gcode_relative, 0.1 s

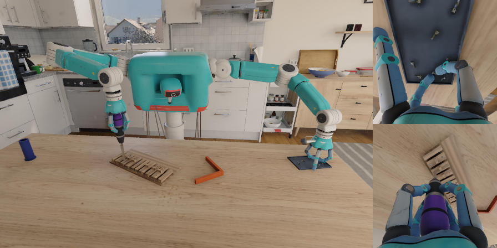R 417 -150 188, 0 -1 -100, 17 98 -1, 29, tips 0 -21 123, 21 0 122, 0 21 122, -21 0 122. L 292 717 2, 0 0 -100, -50 -86 0, 9, tips 0 11 111, 95 0 109, 0 -11 111, -95 0 110. Base. Camera 1140 234 535, -91 -12 -40, -13 99 -2

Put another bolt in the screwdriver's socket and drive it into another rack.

T1 G91 G1 X0.3 Y0.5 Z-2.0 A0.0 B0.0 C0.0 S13.7
T2 G91 G1 X0.0 Y0.0 Z0.0 A0.0 B0.0 C0.0 S13.4
